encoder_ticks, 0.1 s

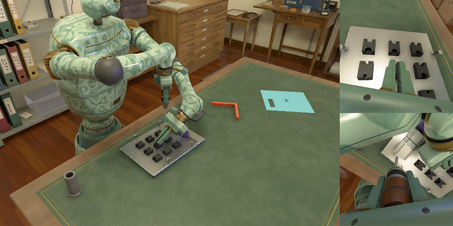R joints 115 16 -99 103 -111 99 20, 453 -18 168, 0 0 -100, 57 -82 0, 38. L joints 81 -7 -87 41 -74 79 -112, 502 -168 49, -41 -71 -57, -87 50 0, 6. Torso joints 231. Base. Camera 930 -903 775, -38 73 -57, 89 45 -1
3354,2232,927,3221,790,3179,2275,38,2975,1966,1055,2515,1207,2949,779,6,231,0,0,2048

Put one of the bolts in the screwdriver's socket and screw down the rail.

3356,2232,928,3220,791,3180,2274,28,2973,1962,1050,2507,1203,2949,779,8,230,0,0,2048
